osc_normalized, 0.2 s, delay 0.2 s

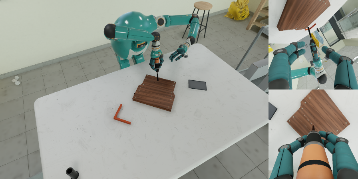R 517 -46 209, 29 -1 -96, 5 -100 2, 25, tips 0 -22 145, 12 22 146, -12 19 146. L 494 130 205, 33 -91 -27, 81 13 57, 44, tips 0 32 144, 12 -30 145, -12 -29 145. Base. Camera 1275 -611 1065, -58 28 -77, 45 89 -1

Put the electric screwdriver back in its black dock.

[0.101, 0.011, -0.024, -0.054, -0.068, 0.151, 0.83, 0.000, 0.000, 0.000, 0.000, 0.000, 0.000, 0.000, 0.000, 0.000, 0.031, -0.096, 0.011, -0.231, 0.031, -0.002, -0.11, 0.000, 0.000, 0.000, 0.000, 0.000, 0.000, 0.000, 0.000, 0.000, 0.000, 0.000, 0.000]
